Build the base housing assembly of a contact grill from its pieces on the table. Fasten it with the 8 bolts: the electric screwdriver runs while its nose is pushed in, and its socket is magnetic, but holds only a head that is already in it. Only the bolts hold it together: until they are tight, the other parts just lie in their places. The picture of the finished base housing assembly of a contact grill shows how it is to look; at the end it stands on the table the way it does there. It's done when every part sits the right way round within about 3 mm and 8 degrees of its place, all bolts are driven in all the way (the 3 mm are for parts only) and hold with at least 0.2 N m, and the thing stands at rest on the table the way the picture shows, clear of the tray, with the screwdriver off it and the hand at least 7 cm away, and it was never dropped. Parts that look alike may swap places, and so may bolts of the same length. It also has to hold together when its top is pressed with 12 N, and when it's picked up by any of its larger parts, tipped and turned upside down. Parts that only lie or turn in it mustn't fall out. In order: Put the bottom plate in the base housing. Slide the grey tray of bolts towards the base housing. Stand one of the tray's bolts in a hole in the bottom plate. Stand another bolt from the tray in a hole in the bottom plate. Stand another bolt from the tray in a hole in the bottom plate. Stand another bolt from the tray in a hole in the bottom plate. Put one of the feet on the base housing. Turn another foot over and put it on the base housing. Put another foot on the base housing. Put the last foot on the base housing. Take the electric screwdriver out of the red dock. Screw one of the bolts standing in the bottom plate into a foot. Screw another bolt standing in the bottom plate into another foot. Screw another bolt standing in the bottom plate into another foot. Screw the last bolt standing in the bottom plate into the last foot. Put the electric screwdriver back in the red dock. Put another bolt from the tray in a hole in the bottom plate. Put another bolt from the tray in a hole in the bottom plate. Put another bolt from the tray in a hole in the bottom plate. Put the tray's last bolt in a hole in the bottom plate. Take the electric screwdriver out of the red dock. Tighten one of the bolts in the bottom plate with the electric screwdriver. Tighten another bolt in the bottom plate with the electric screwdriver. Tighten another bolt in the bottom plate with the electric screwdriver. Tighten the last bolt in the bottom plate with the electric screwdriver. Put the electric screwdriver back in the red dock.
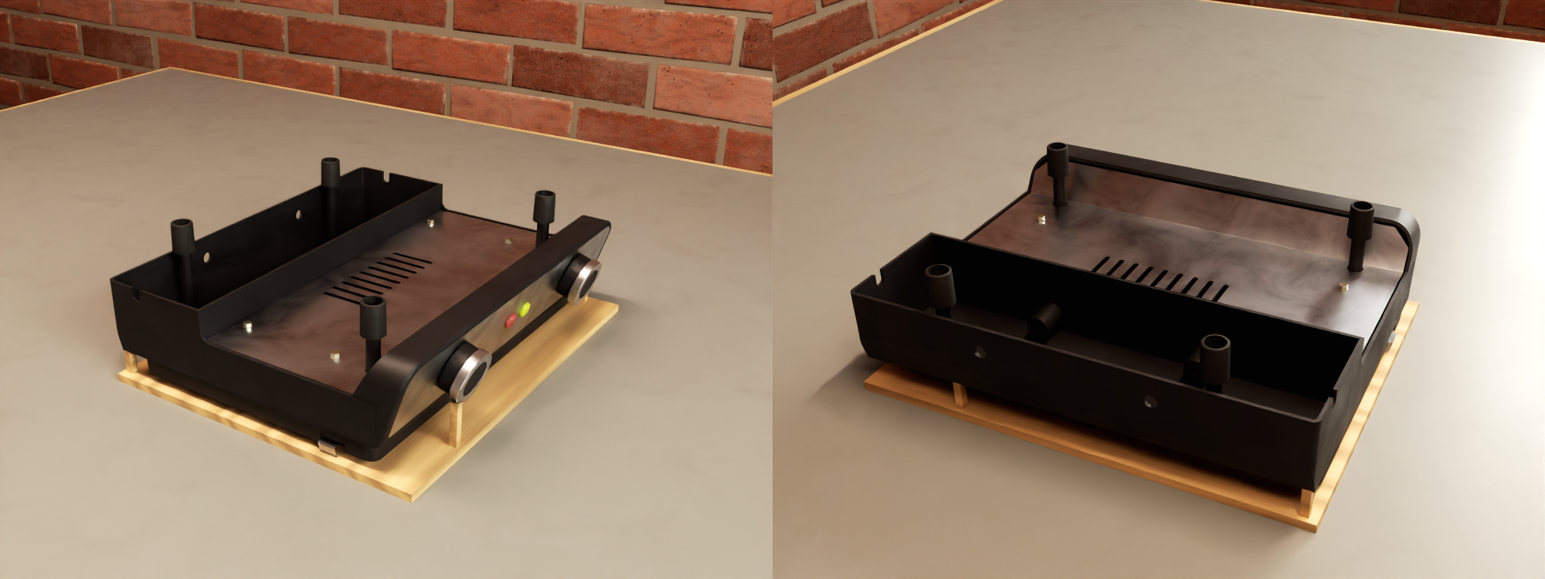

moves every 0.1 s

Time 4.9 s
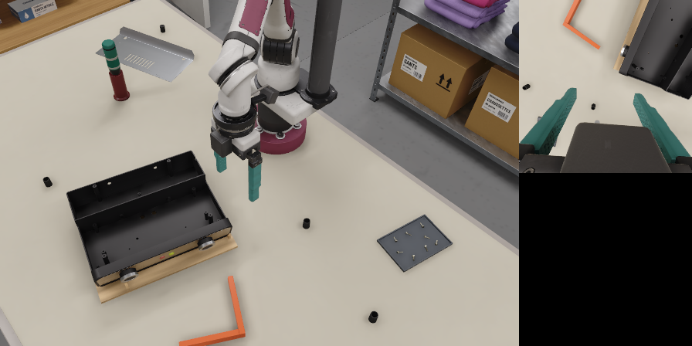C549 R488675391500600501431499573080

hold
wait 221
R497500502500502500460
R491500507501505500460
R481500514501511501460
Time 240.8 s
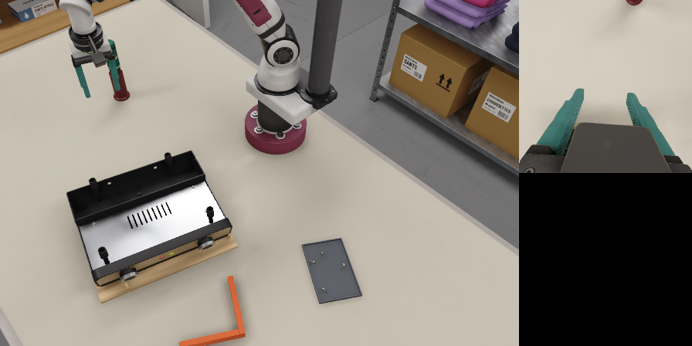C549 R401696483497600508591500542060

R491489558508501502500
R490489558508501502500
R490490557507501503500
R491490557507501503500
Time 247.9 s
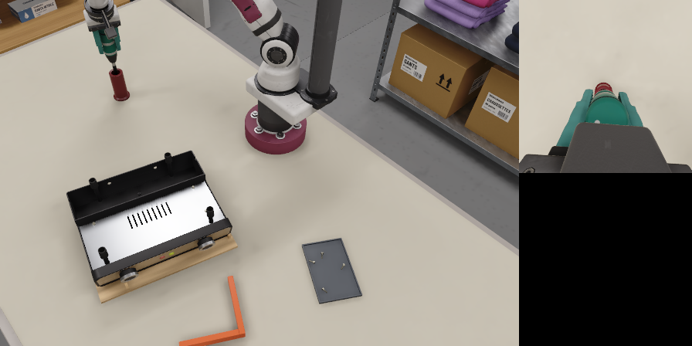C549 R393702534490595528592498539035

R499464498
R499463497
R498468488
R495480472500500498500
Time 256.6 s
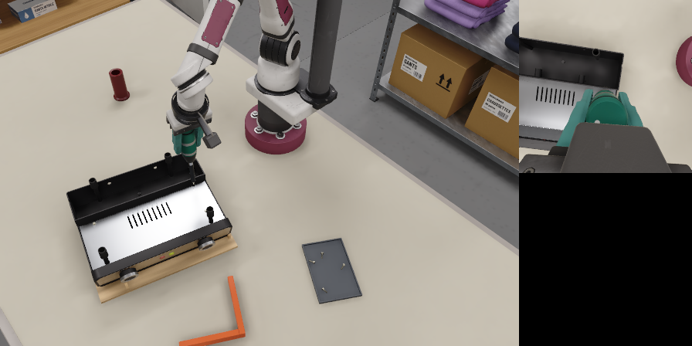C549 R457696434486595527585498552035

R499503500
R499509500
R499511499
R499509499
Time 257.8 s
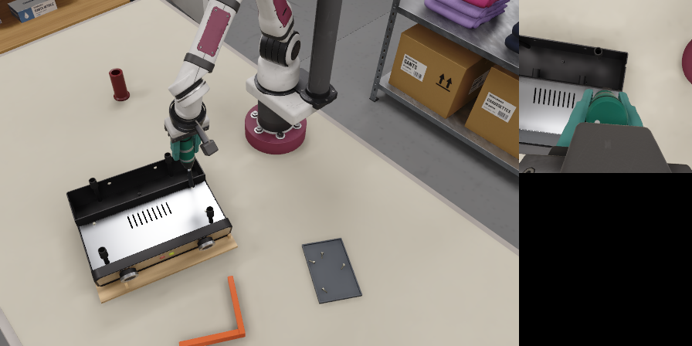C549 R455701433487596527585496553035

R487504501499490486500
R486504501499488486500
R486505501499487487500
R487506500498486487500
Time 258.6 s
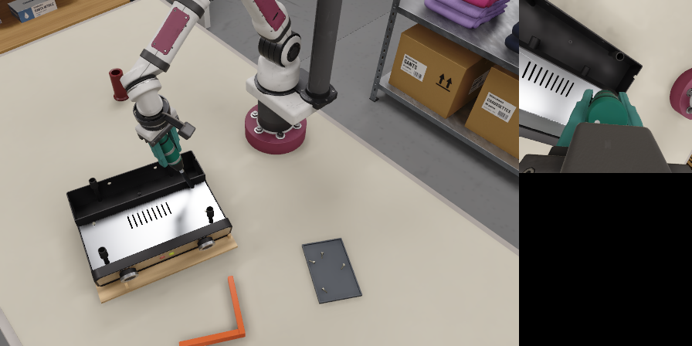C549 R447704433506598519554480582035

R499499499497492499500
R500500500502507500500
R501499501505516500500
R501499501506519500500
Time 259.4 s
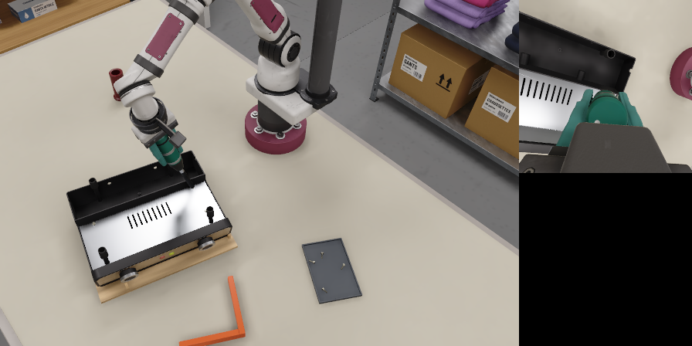C549 R447704433511596524572476565035

R513496499497490514500
R514497499498488514500
R514497500499488514500
R514497500499489514500
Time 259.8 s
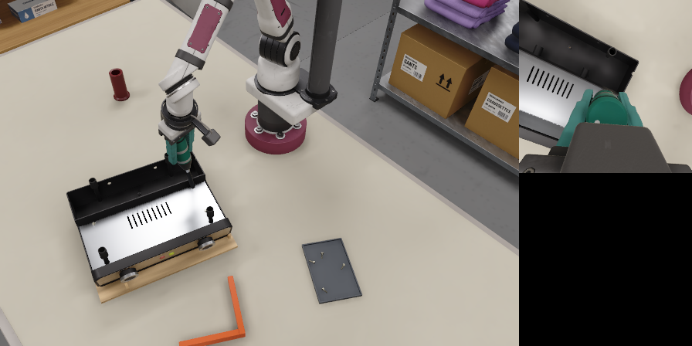C549 R453702433486597521564492576035

R510498500499497509500
R505499500500509503500
R501495500500512500500
R500488500
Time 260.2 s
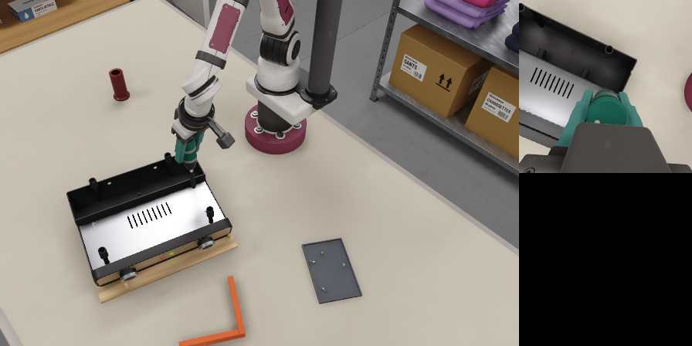C549 R456701433479595522568498573035

R500484500
R500485500
R500490500
hold
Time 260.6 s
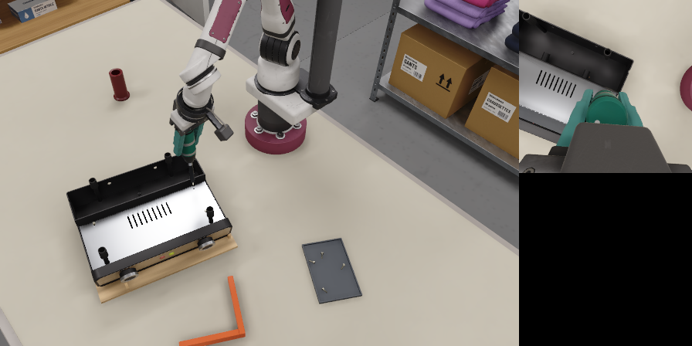C549 R456696433479595522569498572035

hold
R500499500
hold
hold
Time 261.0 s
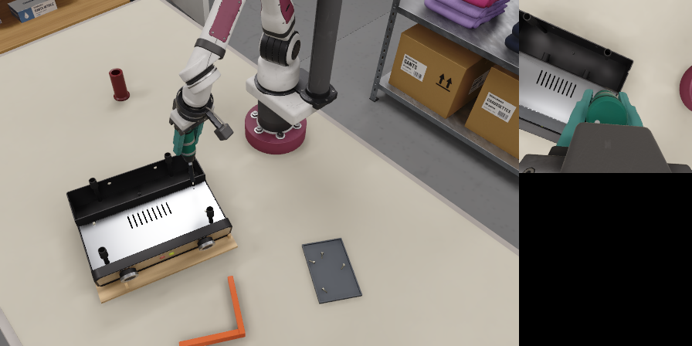C549 R456695433479595522569498572035

hold
hold
hold
hold
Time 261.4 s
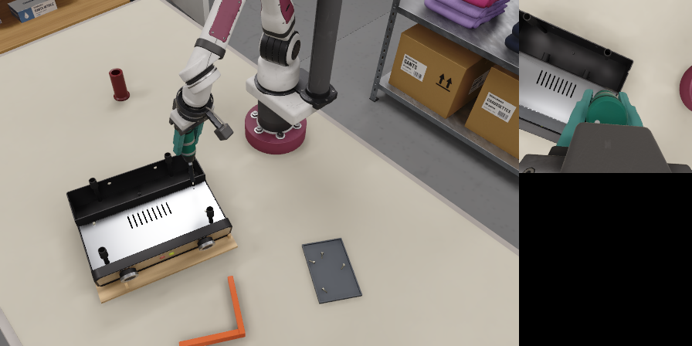C549 R456695433479595522569498572035

hold
hold
hold
hold
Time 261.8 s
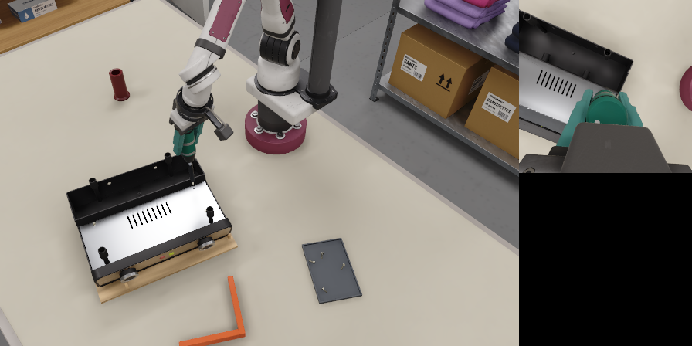C549 R456695433479595522569498572035

hold
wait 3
R500493500
R500485500
R497478503
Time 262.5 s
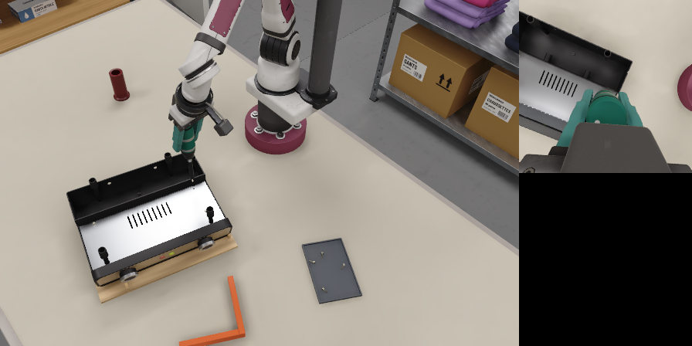C549 R456692433479595522569498572035

R491475509
R481479519
R472487528
R470493531
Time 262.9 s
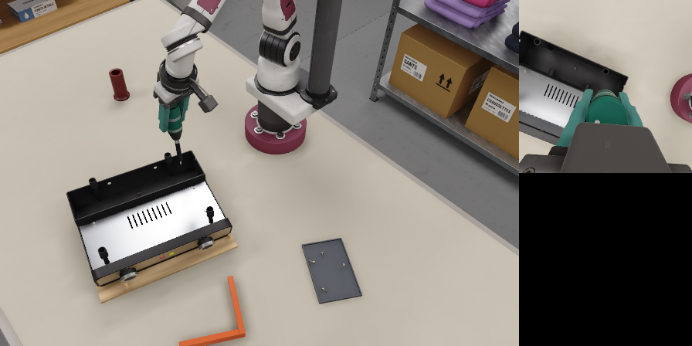C549 R448685442480596521569498572035

R472496530
R480500522
R488504513
R494504505
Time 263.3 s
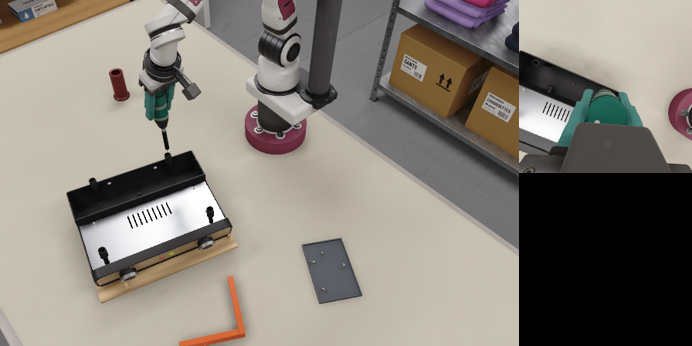C549 R441685449480595522569498572035

hold
hold
hold
hold
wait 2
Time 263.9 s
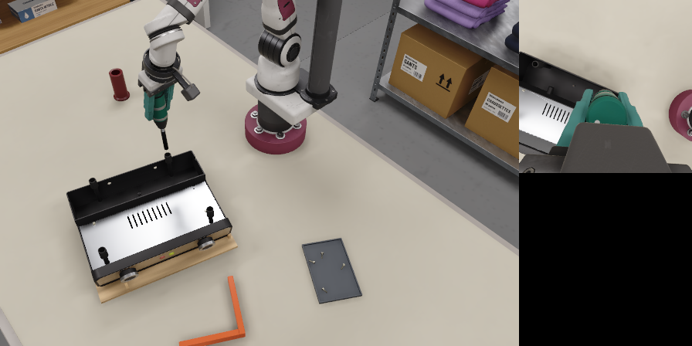C549 R440685450479595522569498572035

hold
hold
hold
hold
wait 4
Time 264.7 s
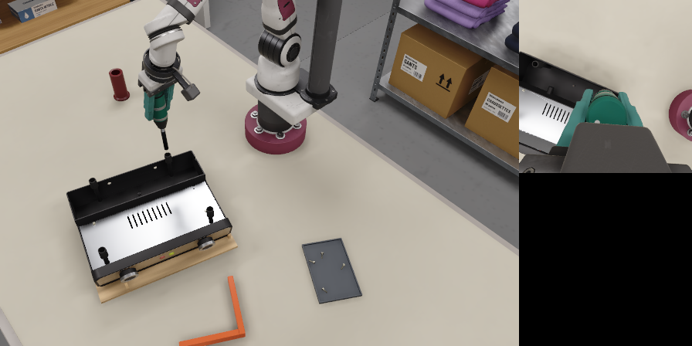C549 R440685450479595522569498572035

hold
R500504500
R501510500
R501513500
R501512499
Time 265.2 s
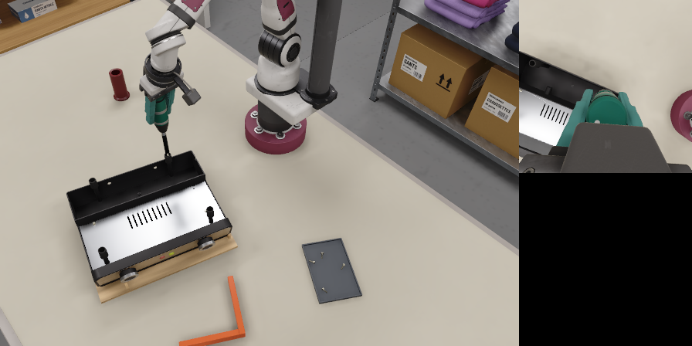C549 R440689450479595522569498572035

R501510500
R500507500
R499506500
R499507500
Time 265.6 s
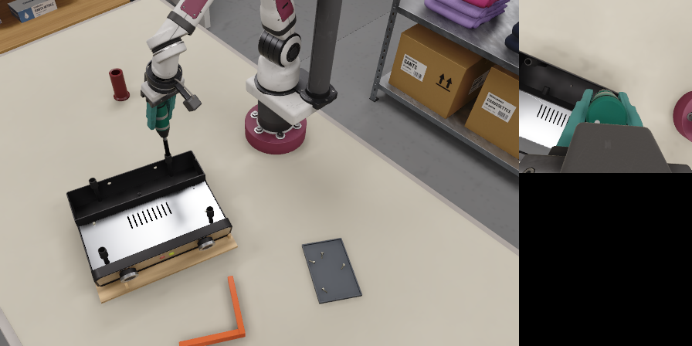C549 R440692449479595522569498572035

R500504500
R500503500
hold
hold
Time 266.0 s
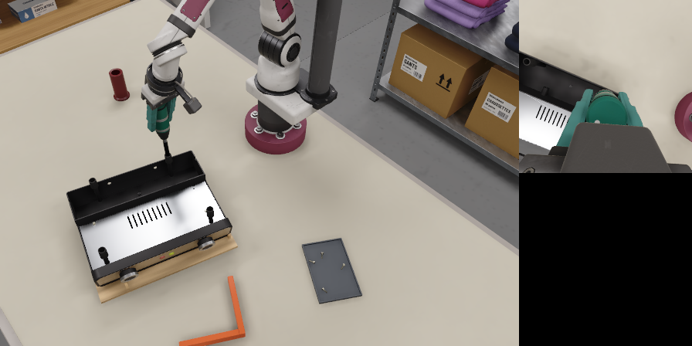C549 R440694449479595522569498572035

hold
hold
R500501500
R500502500
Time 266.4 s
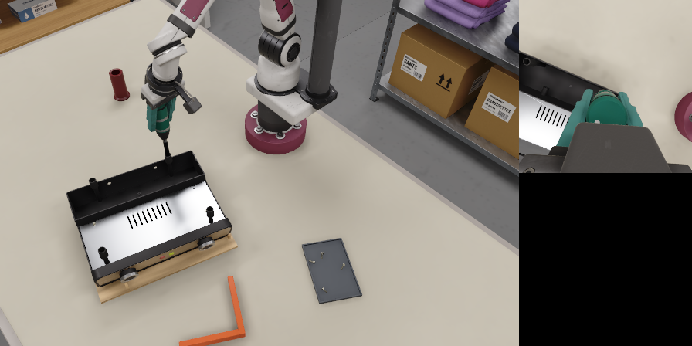C549 R440694449479595522569498572035

hold
R500502500
R500503500
hold
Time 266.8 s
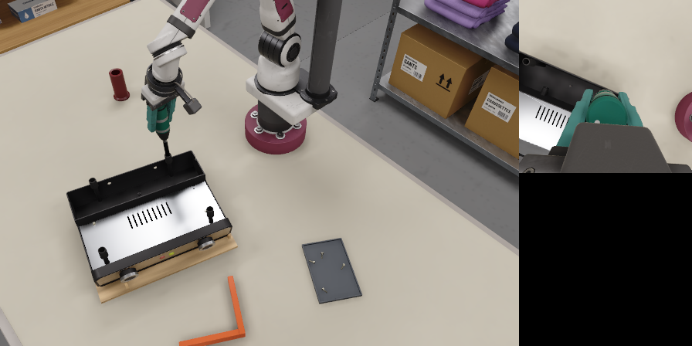C549 R440694449479595522569498572035

hold
hold
R500503501
R501503501
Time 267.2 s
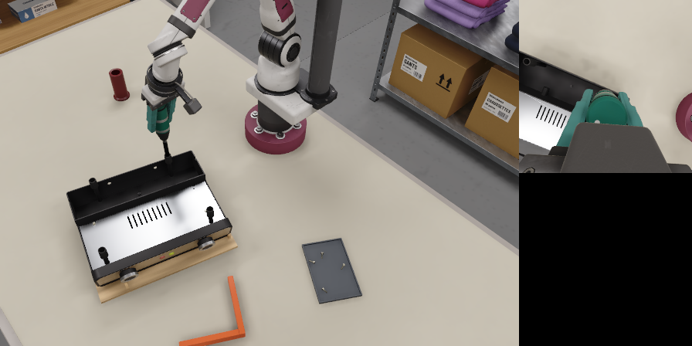C549 R440694449479595522569499572035

hold
R501503500
R500503500
hold
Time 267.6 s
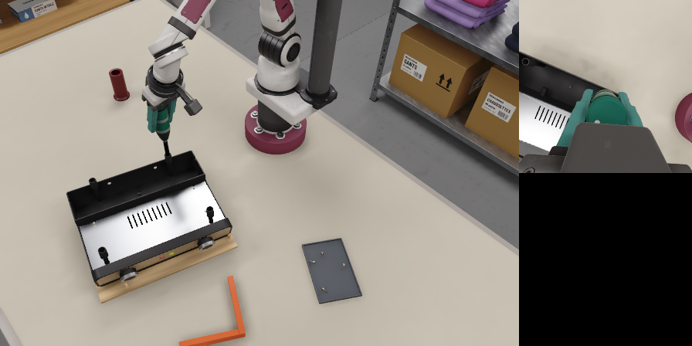C549 R440695450479595523569498572035

R500503500
hold
hold
hold
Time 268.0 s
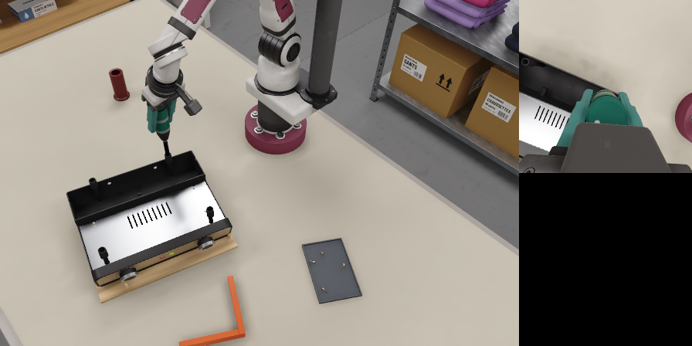C549 R440695450479595523569498572035

hold
hold
hold
hold
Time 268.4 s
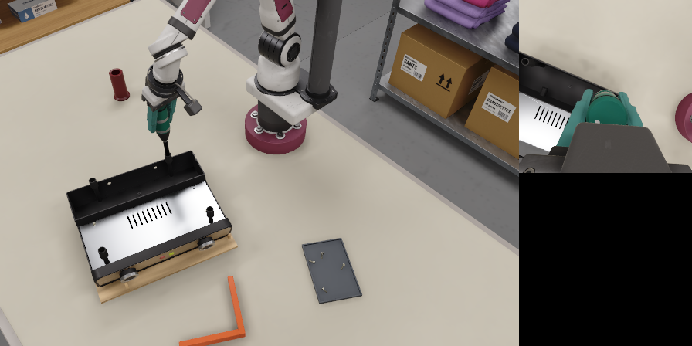C549 R440695450479595523569498572035

hold
R500503500
hold
hold
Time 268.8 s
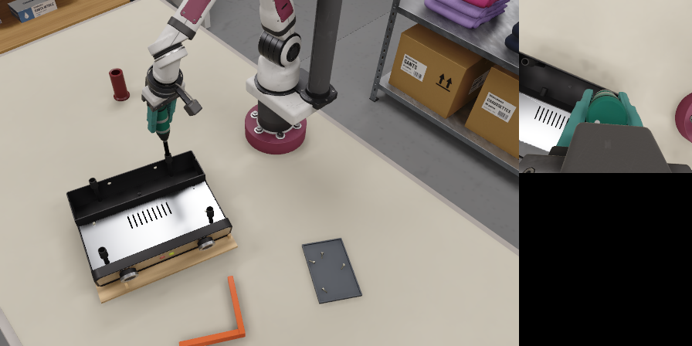C549 R440695450479595523569498572035

hold
hold
R500504500
hold
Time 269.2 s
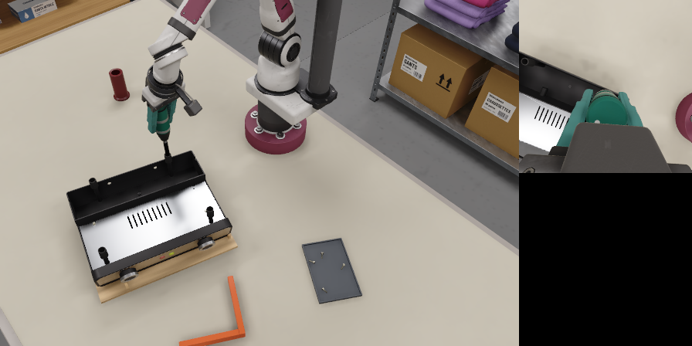C549 R440695450479595522569498572035

R500502500
R501502500
R501504499
hold
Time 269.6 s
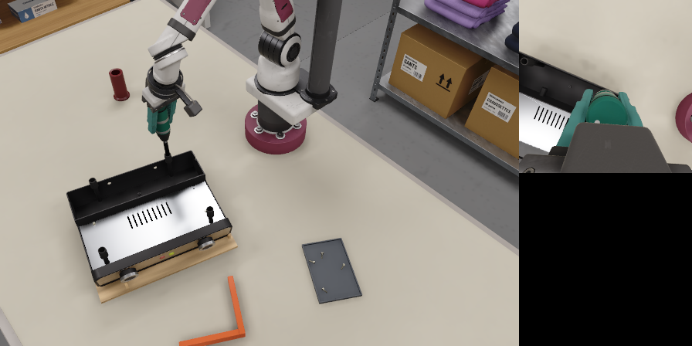C549 R440695450479595523569498572035

hold
hold
R501503500
hold
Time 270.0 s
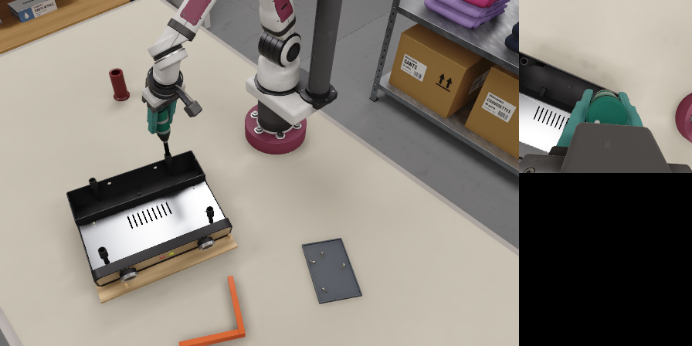C549 R440695449479595522569498572035

R500503500
R501504500
hold
hold
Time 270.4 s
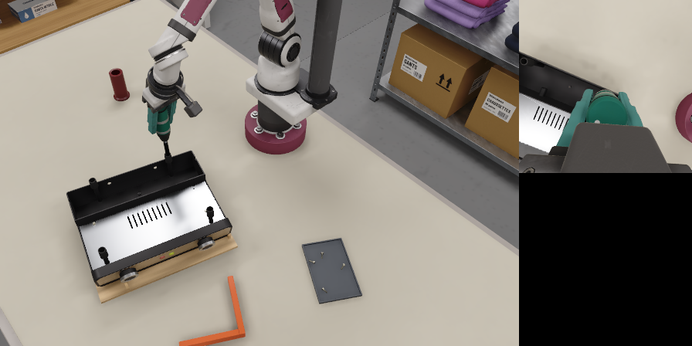C549 R440696449479595523569498572035

hold
hold
hold
hold
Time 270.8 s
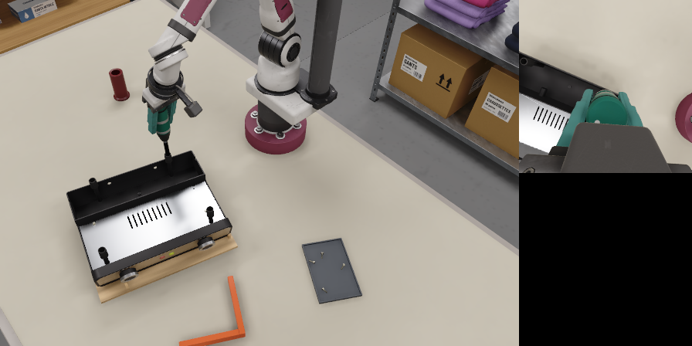C549 R440696449479595523569498572035

R500503500
hold
hold
hold
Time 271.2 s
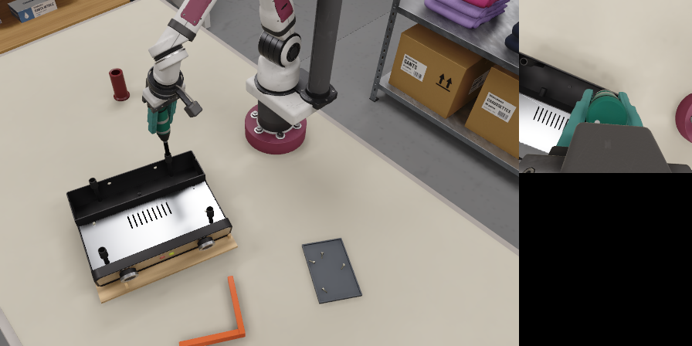C549 R440696450479595523569498572035

hold
hold
hold
R501504500
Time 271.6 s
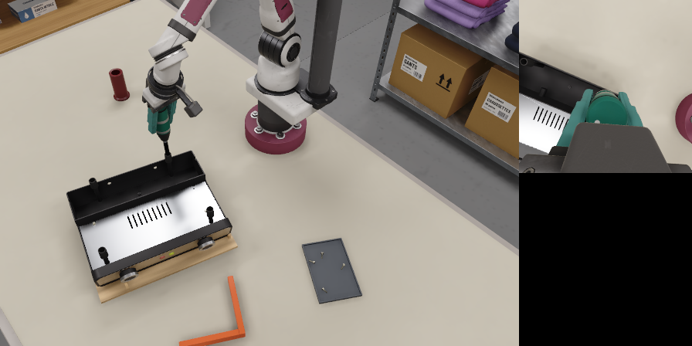C549 R440696450479595523569498572035

hold
R500503500
hold
hold
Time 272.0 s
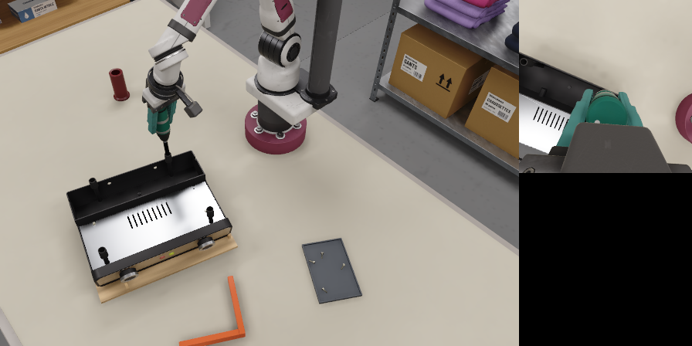C549 R440696450479595523569498572035

hold
hold
hold
hold
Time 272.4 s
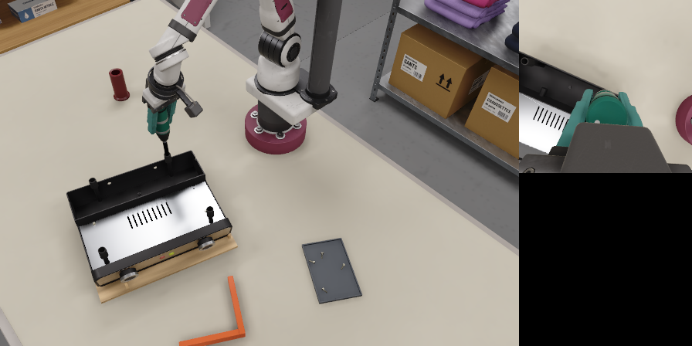C549 R440696449478595523568498573035

hold
R501504500
hold
hold
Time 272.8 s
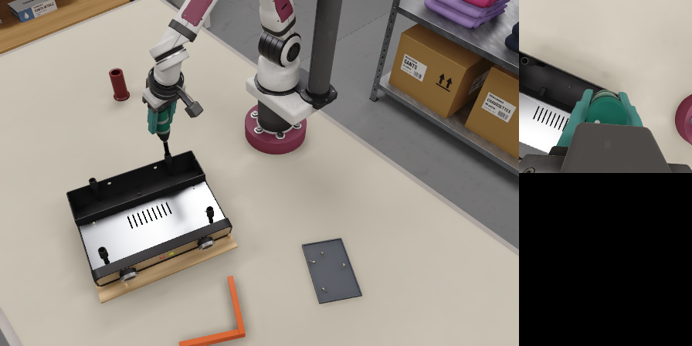C549 R440695449478595523569498573035

hold
hold
hold
hold
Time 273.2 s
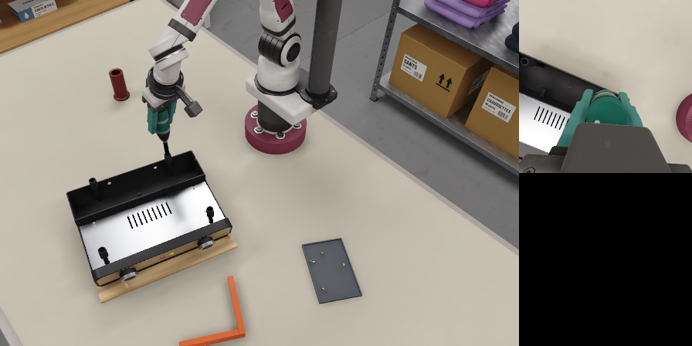C549 R440696450479595523569498572035

hold
R500503500
hold
hold
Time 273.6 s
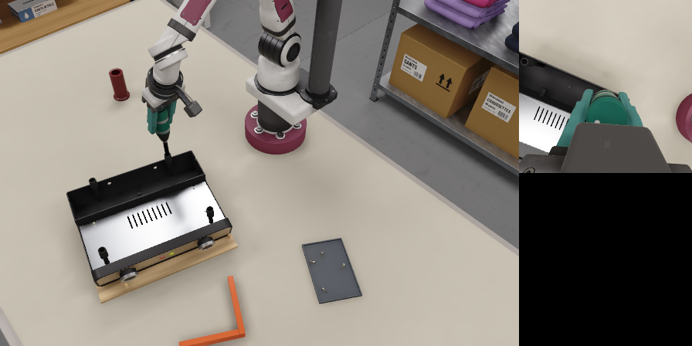C549 R440696450479595523569498572035

R501504500
hold
hold
hold
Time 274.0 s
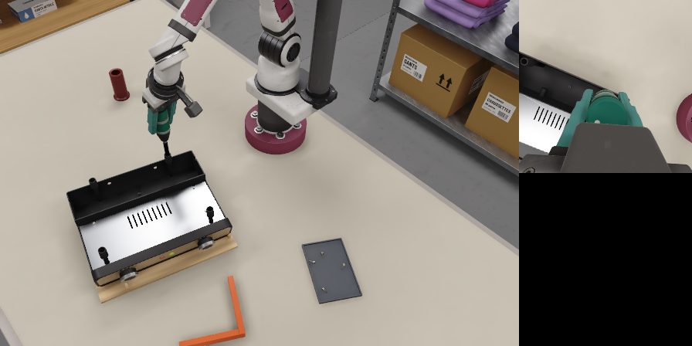C549 R440696450479595523569498572035

hold
hold
hold
hold
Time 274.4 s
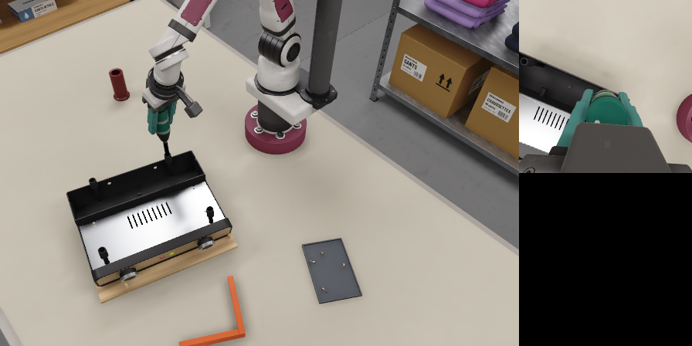C549 R440696450479595523569498572035

hold
R500504500
hold
R501503500
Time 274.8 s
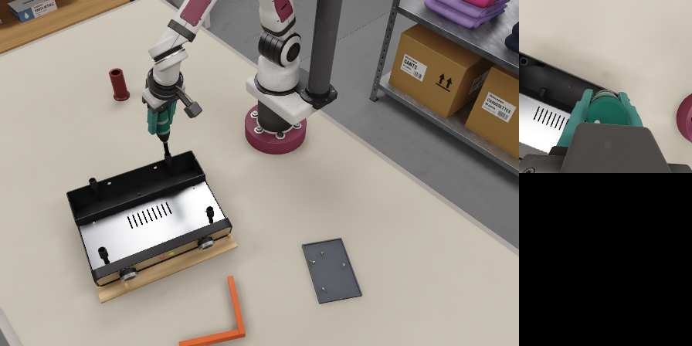C549 R440696450479595523569498572035

hold
hold
hold
R500503500
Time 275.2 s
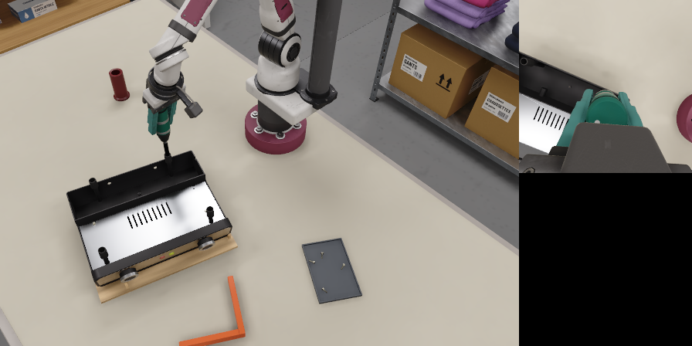C549 R440696450478595523569498572035

hold
hold
R501503500
hold
